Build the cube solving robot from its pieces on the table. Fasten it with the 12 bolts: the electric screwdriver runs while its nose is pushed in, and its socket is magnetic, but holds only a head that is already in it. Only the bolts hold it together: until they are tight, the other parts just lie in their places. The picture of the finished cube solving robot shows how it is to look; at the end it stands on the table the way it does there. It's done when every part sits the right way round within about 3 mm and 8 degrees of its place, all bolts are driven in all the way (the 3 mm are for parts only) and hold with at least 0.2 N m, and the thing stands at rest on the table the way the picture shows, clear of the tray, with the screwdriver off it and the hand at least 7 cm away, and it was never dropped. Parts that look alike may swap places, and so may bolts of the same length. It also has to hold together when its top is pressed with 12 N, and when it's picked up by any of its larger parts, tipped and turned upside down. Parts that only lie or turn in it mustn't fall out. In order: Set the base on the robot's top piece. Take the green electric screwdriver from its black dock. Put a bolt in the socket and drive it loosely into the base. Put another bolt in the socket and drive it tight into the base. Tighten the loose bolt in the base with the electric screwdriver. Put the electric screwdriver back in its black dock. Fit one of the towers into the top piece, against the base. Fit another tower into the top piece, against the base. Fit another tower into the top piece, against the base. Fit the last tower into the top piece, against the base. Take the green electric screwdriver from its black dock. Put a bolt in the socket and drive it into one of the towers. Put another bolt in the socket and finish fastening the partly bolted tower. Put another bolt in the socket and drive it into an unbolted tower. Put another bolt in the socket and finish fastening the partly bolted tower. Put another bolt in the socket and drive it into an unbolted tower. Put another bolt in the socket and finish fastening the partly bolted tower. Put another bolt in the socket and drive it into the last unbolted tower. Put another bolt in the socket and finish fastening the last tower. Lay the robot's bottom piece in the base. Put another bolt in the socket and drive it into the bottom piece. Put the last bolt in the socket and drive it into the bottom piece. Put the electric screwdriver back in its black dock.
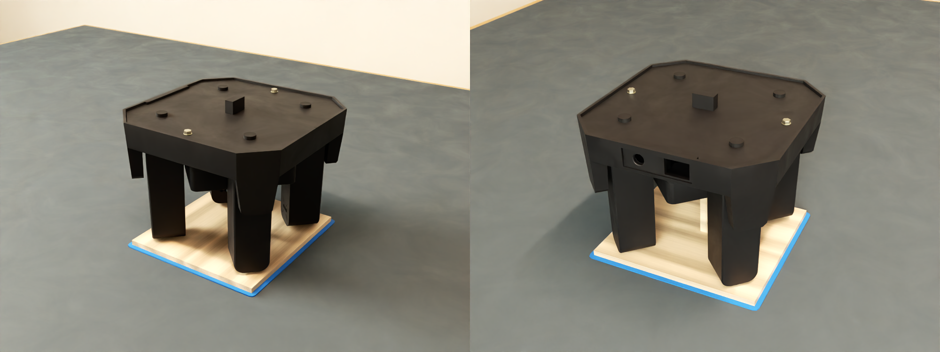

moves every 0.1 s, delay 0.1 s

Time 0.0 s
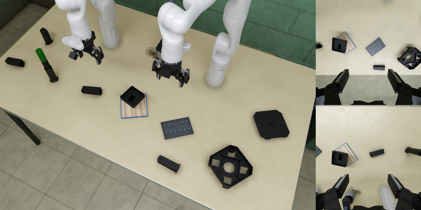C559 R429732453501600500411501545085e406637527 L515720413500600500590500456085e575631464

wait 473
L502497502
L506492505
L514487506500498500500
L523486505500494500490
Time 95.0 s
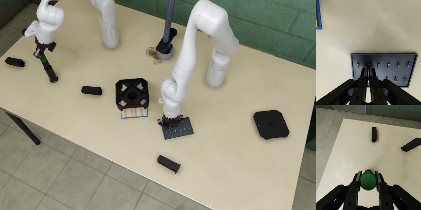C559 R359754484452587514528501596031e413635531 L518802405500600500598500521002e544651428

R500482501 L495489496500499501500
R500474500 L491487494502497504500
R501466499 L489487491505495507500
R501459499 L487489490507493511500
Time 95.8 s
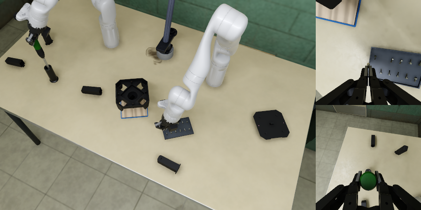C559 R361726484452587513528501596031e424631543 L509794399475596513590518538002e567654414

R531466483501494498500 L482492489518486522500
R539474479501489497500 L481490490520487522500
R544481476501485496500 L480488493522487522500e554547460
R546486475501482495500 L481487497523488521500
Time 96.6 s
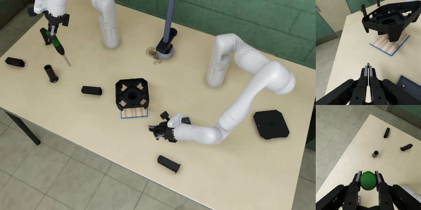C559 R396709465460592496486498599031e429630546 L495785396421546540555523581002e608692385

R548493474499479496500 L503487520526495519500
R549494474499479497500 L508490523524496517500e533563492
R549494474499479498500 L511492525520498514500
R548496474498480499500 L512494523514499509500
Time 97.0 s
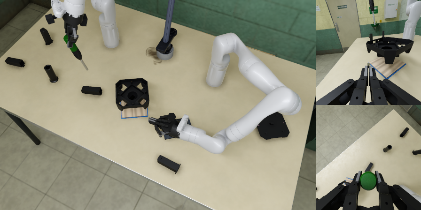C559 R417706454468593484456500590031e428631542 L497779405411509545545505589002e622717382

R548496474497480499500 L510496517508499505500
R549498474497479499500 L507497512503500502500
R550498474497479500500
R550498474497479501500
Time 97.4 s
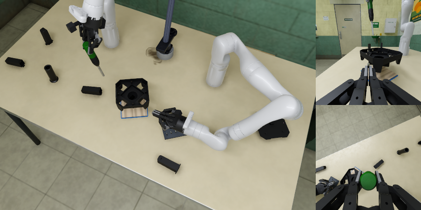C559 R438705443475593473431503572031e427632536 L501778412410499544544499590002e627722383

R550497474496480502500
R548496474496480502500 L500500500
R549494475495480503500
R547494475496481503500
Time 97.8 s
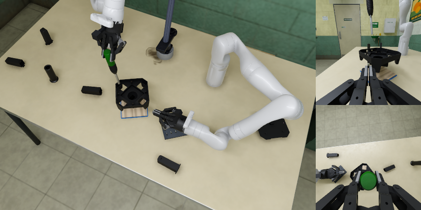C559 R460704431482590461412503548031e428634524 L501778412410499545545499589002e626722383

R549494476496484503500
R548494475496488502500
R549495475497491502500
R546494477498495501500
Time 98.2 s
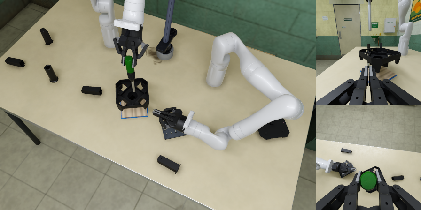C559 R481702420487587453404501528031e436639509 L501778412411499545545499589002e626722383

R541495481
R533494484
R521496489
R512497493
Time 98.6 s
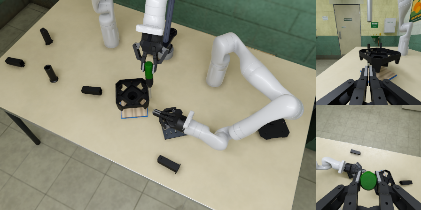C559 R497700412488587452403501525031e447646498 L501778412410499545545499590002e626722383

hold
hold
hold
hold
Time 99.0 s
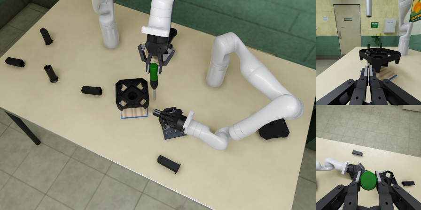C559 R499699411488587452403501525031e448646498 L501778412410499545545499590002e626722383

hold
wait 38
R501501500
R501505501500501500500 L500499500500500499500
R501512501500502500500 L501499500499500498500
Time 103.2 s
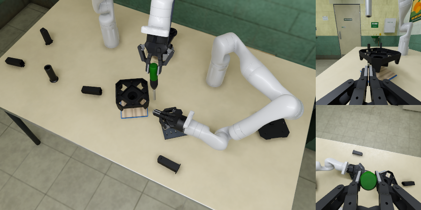C559 R499700411488587452403501525031e448646498 L501778412410499545545499590002e626722383

R501522501500503501500 L502498499497500496500
R500528501500504501500 L502497499496500494500
R501532502500504500500 L501495499496500492500
R500528501499504500500 L501495500496500491500
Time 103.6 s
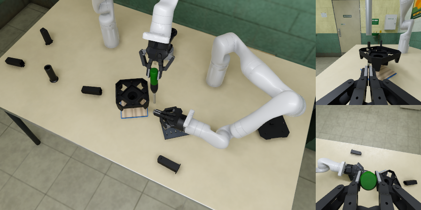C559 R499710412485587452405500530031e449647497 L501777412411507544544500590002e625712385

R499521501500503500500 L501496499496500492500
R500512501 L501497499497500494500
L501498499498500496500
R500500500500500500500 L501498500499500497500
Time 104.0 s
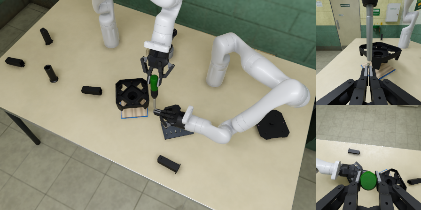C559 R499718412483586453406500534031e449647496 L502775411412519543544500590002e623701387

hold
hold
R500499500
hold
hold
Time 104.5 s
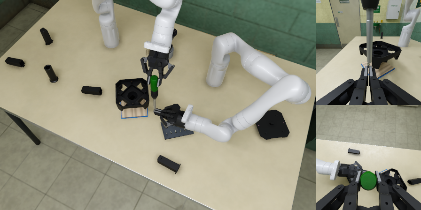C559 R499718412483586452406500534031e449647496 L502775411412521543544499590002e623699388

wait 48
L500499501
L501498501
hold
L501498500
L500497500
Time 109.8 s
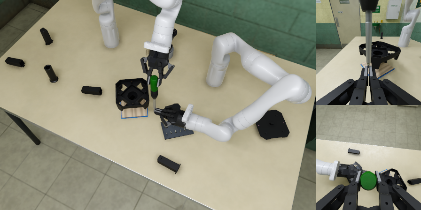C559 R499718412483586452406500534031e449647496 L502774411412521543544499590002e623698388

L500496500
L500497500
L500498500
L500498499
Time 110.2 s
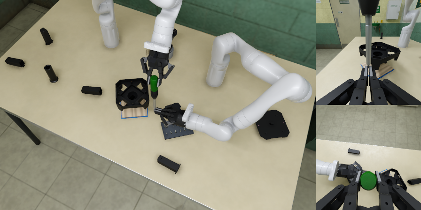C559 R499718412483586452406500534031e449647496 L502773411412521543544499590002e623697389

hold
hold
hold
hold
hold
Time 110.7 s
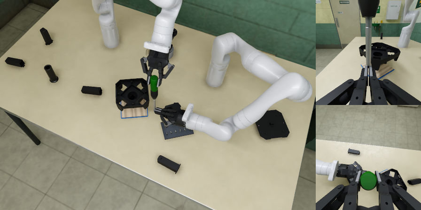C559 R499718412483586452406500534031e449647496 L502773411412521543544499590002e623697389

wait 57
L500500500500500500514
L500500500500500500504
hold
hold
hold
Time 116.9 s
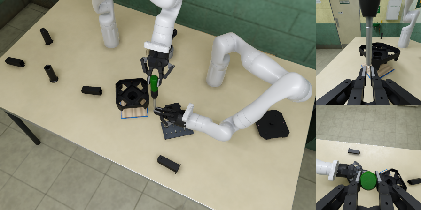C559 R499718412483586452406500534031e449647496 L502773411412521543544499590010e623697389

L502501499
L505501498
L510503495498501499500
L515504493495501498500
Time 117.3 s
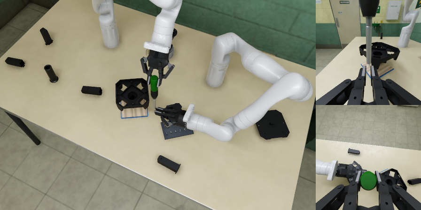C559 R499718412483586452406500534031e449647496 L505773410413522544545500589010e624696389

R498496501 L517506492490502496500e499477510
R495493503 L517507494485504492500
R488487507e488493508 L513508497480506489500
R481484512500499500500 L512510498476508487500
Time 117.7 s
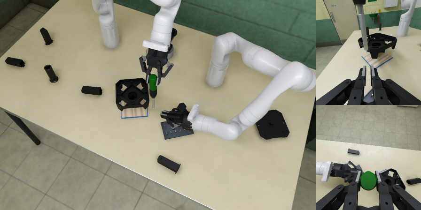C559 R496716413483586452406500534031e447646498 L512776407418540541550514586010e621683395

R473484517500498500500 L510511499474510486500
R467486523500497500500 L510511498474511485500
R462492526500497500500 L509511500475513484500
R460496528501497500500 L510512499477514483500
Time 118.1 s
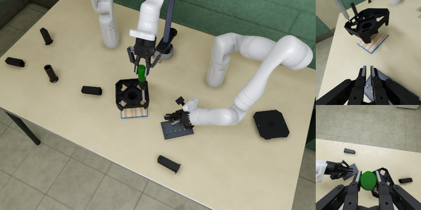C559 R483710422485586451405501530031e435638512 L516781407436570533567531567010e608663406

R459503528501497500500 L509512499478515483500
R460507528500497500500 L509512499479516482500
R464514525 L508511499480517482500
R470519521501499500500 L508511500482517482503
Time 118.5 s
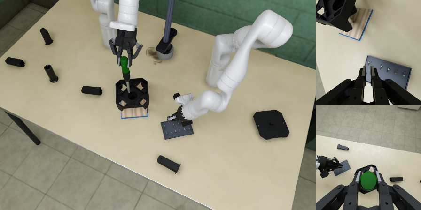C559 R466714434488586450403501526031e429632535 L520786406462591519588528539010e587650417

R479523515 L507511500485516482503
R488524508 L506511500486516482503
R494521504 L506513500488514483494
R497516501 L505515501491512485500
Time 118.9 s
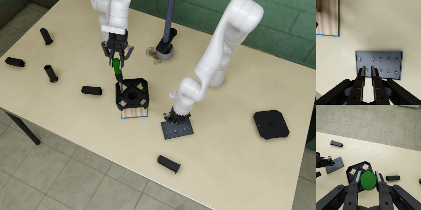C559 R459724438488587451403500526031e429631540 L522791406488599506599511512013e565645426

R500509499500499500500 L504517500494508489500
R501506500 L503517500496505493504
R501502500 L502513501
R500501500 L501509502
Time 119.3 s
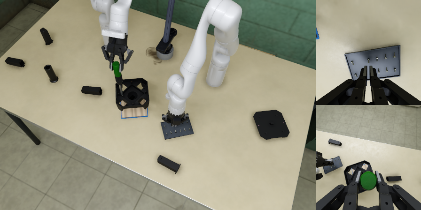C559 R460728438488587451403500525031e428631538 L524798406499600500600501503005e553648427

R500500500 L500505501
hold
hold
hold
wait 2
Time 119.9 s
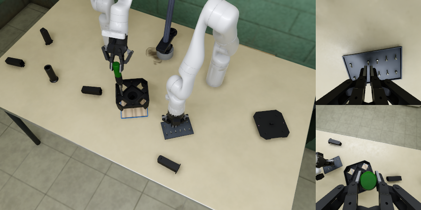C559 R460728438488587451403500525031e428631538 L524799406500600500600500503006e552649427

hold
hold
hold
hold
hold
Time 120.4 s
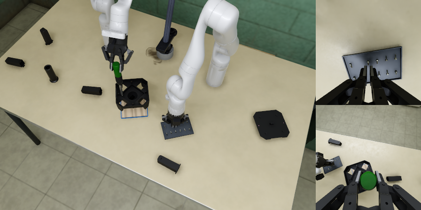C559 R460728438488587451403500525031e428631538 L524799406500600500600500504006e552649427

hold
hold
hold
hold
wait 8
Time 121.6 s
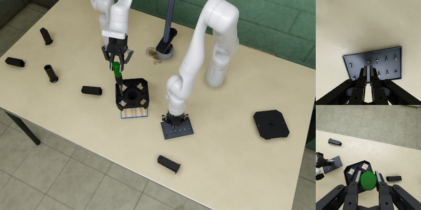C559 R460728438488587451403500525031e428631538 L524799406500600500600500504006e553649427

hold
hold
hold
hold
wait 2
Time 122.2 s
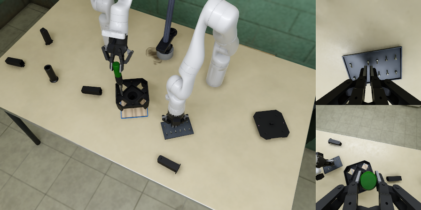C559 R460728438488587451403500525031e428631538 L524799406500600500600500504006e553649427

hold
hold
hold
hold
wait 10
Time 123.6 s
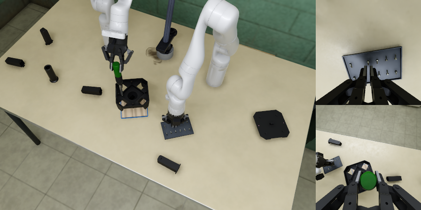C559 R460728438488587451403500525031e428631538 L524799406500600500600500504006e553649427

hold
hold
hold
hold
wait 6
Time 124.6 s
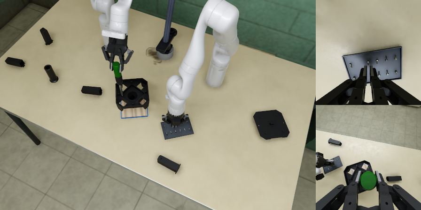C559 R460728438488587451403500525031e428631538 L524799406500600500600500504006e553649427

hold
hold
hold
hold
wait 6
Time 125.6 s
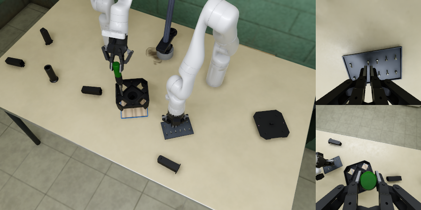C559 R460728438488587451403500525031e428631538 L524799406500600500600500504006e553649427

hold
hold
hold
hold
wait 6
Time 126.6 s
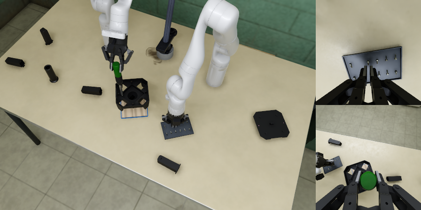C559 R460728438488587451403500525031e428631538 L524799406500600500600500504006e553649427

hold
hold
hold
hold
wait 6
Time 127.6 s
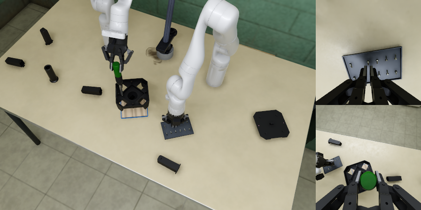C559 R460728438488587451403500525031e428631538 L524799406500600500600500504006e553649427

hold
hold
hold
hold
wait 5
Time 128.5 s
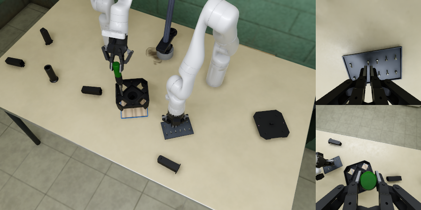C559 R460728438488587451403500525031e428631538 L524799406500600500600500504006e553649427

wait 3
L500501500
R500500500 L500502500500497500500
L500503500500495500500
R500502500 L500504499
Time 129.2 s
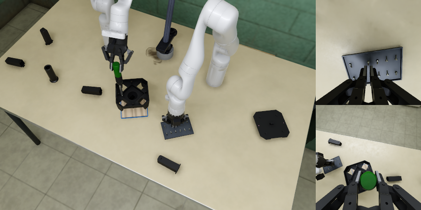C559 R459728438488587451403500525031e428631538 L524800406500600500600500507006e552649427

R500503501 L500505500
R500504501 L500505500
R500503500 L500505501
R500502500 L500504500
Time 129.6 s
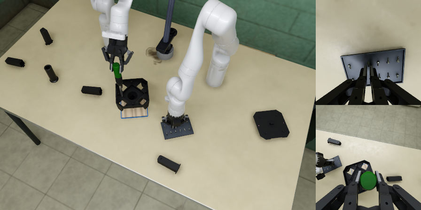C559 R459730438488586451403500525031e428631537 L524802406499600500600501508006e550650425

R500502501 L500503500
hold
L500501500
hold
hold
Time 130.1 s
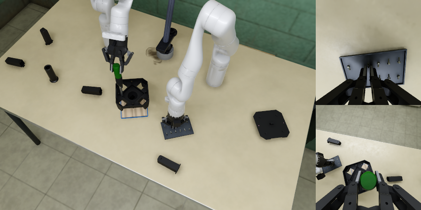C559 R459730438488587451403500525031e428631537 L524802406499600500600501508006e550651425

hold
hold
hold
hold
hold
hold
hold
hold
R500499500
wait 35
R500500500
hold
R500501500
R500501500
R500502500
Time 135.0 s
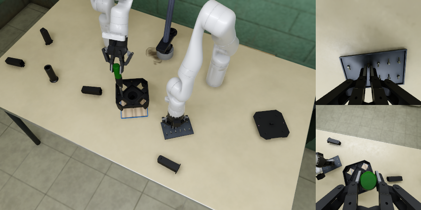C559 R459731438488587451403500525031e428631537 L524802406499600500600501508006e550651425

hold
R500501501
R500502501
hold
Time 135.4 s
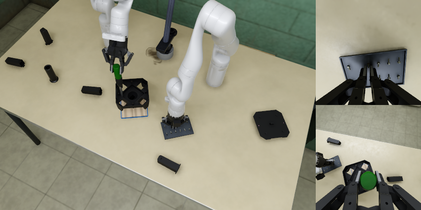C559 R459731438488586451403501525031e428631537 L524802406499600500600501508006e550651425

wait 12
R499503500
hold
R499504500
hold
hold
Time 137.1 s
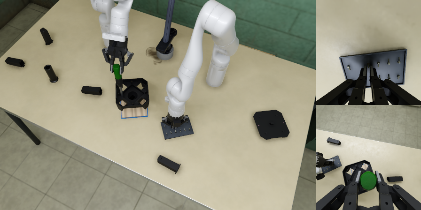C559 R459732438488586451403501525031e428631537 L524802406499600500600501508006e550651425

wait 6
R500504500
hold
hold
hold
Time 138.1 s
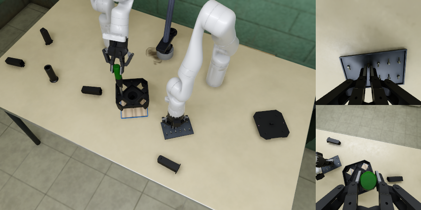C559 R460732438488586451403500525031e428632536 L524802406499600500600501508006e550651425

hold
hold
R500504500
hold
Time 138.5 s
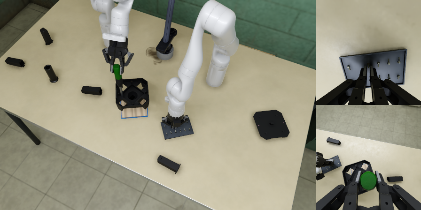C559 R459732438488586451403500525031e428632536 L524802406499600500600501508006e550651425

hold
hold
hold
hold
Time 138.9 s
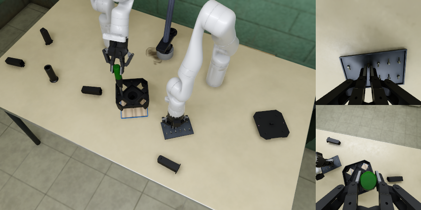C559 R460732438488586451403500525031e428632536 L524802406499600500600501508006e550651425

hold
hold
hold
hold
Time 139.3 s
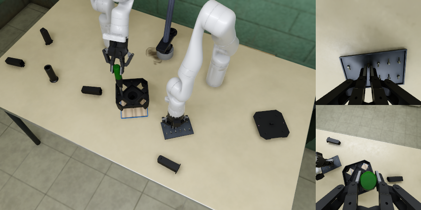C559 R460732438488586451403500525031e428632536 L524802406499600500600501508006e550651425

hold
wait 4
L500501500500500500495
R500503500500498500500
R500502500500496500500
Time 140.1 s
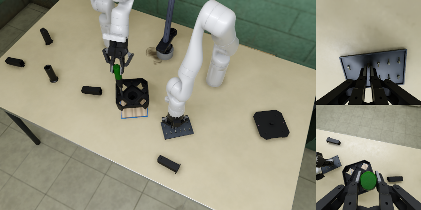C559 R460732438488586451403500524030e428632536 L524802406500600500600500508006e550651425

R499501500500496500500
R499501501
R499499501
R500495501500500500500
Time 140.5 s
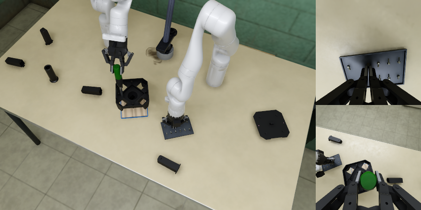C559 R460732438490586450402500520030e428631538 L524802406499600500600501508002e550651425

R500494500
hold
hold
hold
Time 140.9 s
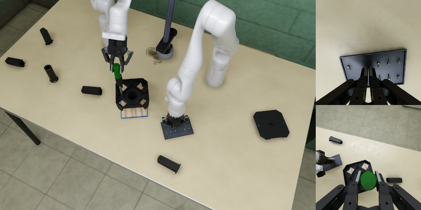C559 R460731438490587451402500520030e428631538 L524802406499600500600500508002e550651425

hold
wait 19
R500498500 L500499500
R500495500 L500497500
R500492500 L500492500e501495508
